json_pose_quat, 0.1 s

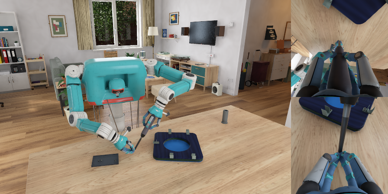R 468 8 43, -1 69 -72, 77 -45 -45, 0, tips 0 -4 123, 4 0 123, 0 6 124, -6 0 124. L 471 105 184, -1 -51 -86, 56 71 -43, 22, tips 0 17 122, 18 0 122, 0 -18 122, -17 0 122. Base. Camera 1446 -210 703, -91 28 -32, 30 95 -2
{"right": {"position": [0.468, 0.008, 0.043], "rotation": [0.340, -0.838, -0.397, -0.157], "gripper": 0.000, "thumb": [0.000, -0.004, 0.123], "index": [0.004, 0.000, 0.123], "middle": [0.000, 0.006, 0.124], "ring": [-0.006, 0.000, 0.124]}, "left": {"position": [0.471, 0.105, 0.184], "rotation": [0.072, 0.283, 0.921, -0.257], "gripper": 0.022, "thumb": [0.000, 0.017, 0.122], "index": [0.018, 0.000, 0.122], "middle": [0.000, -0.018, 0.122], "ring": [-0.017, 0.000, 0.122]}, "base": [0.000, 0.000, 0.000]}

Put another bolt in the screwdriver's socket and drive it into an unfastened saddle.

{"right": {"position": [0.468, 0.009, 0.044], "rotation": [0.341, -0.838, -0.397, -0.158], "thumb": [0.000, 0.018, 0.107], "index": [-0.025, 0.000, 0.097], "middle": [0.000, -0.026, 0.097], "ring": [0.026, 0.000, 0.097]}, "left": {"position": [0.470, 0.106, 0.183], "rotation": [0.103, 0.382, 0.883, -0.252], "gripper": 0.007, "thumb": [0.000, -0.013, 0.099], "index": [-0.024, -0.004, 0.083], "middle": [-0.001, 0.025, 0.079], "ring": [0.025, -0.003, 0.082]}}
